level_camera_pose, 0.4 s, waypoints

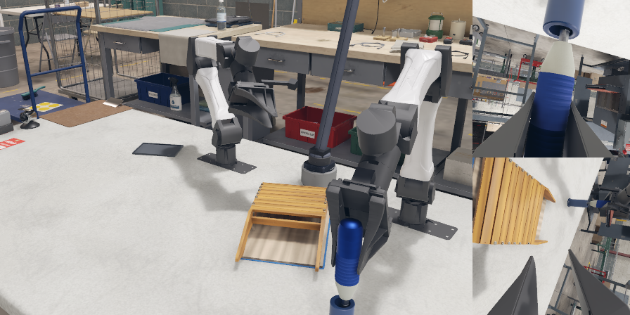R 83 394 1204, 18 51 -84, 28 -85 -45, 39. L 161 438 635, -45 48 -75, 86 0 -51, 37. Camera 618, -1 38 92, 100 2 0
R521598551518551416528415455039 L540609409455548425586500449037

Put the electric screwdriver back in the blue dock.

R521598551518551416528415454039 L540610409455548425586500448027
